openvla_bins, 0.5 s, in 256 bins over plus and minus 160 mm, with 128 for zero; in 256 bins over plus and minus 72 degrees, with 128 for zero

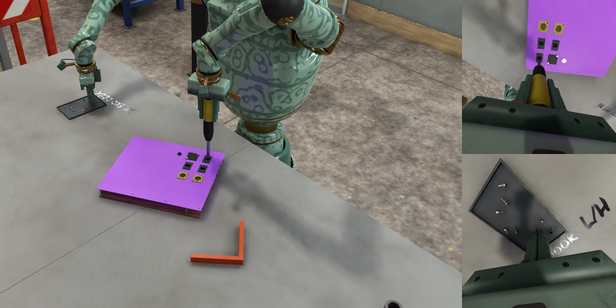R -509 -200 1747, -4 78 63, -20 -62 76, 2. L -65 -112 1392, -3 78 63, -93 -25 26, 30. Base. Camera 972, 4 -78 -63

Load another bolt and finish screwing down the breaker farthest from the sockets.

133 109 108 126 127 125 1 129 109 112 128 128 128 46 128 128 128
